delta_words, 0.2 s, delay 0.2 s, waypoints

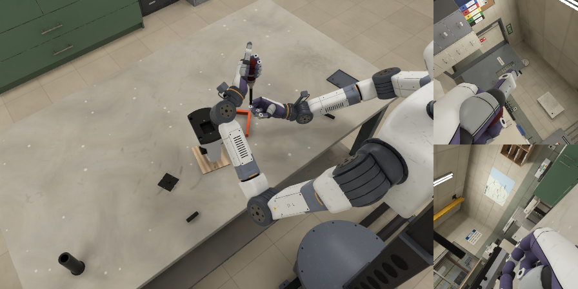R 72 990 841, -73 -19 -66, -65 -12 75, 0, tips 17 40 106, 19 53 108, 7 44 67, -10 41 60, -21 40 55. L 120 741 843, 94 -20 27, 30 15 -94, 0, tips 68 -94 79, 22 -39 77, 5 -35 72, -11 -32 67, -29 -43 73. Base. Camera 1165, -5 81 58, 100 6 0

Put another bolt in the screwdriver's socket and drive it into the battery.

R left 14 up 16 near 12 tipnear 9 ccw 2 tipleft 7t500501499i500498499m500500500r500500500l500500500 L right 1 tipaway 0t495498501i500500496m500498494r499498497l500500499 B500500500
